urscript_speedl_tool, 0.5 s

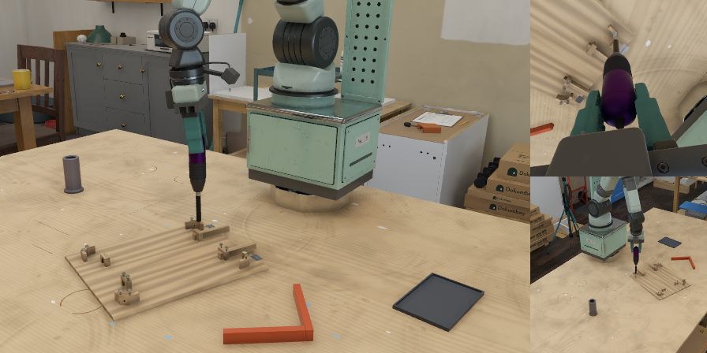R -128 291 1036, 12 99 0, 7 0 100, 34. Camera 485, 1 33 95, 100 -2 0

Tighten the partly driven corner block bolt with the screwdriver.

speedl(in_tool([0.012, 0.050, -0.007, 0.28, -0.08, -0.03]), a=5)
rq_move(255)
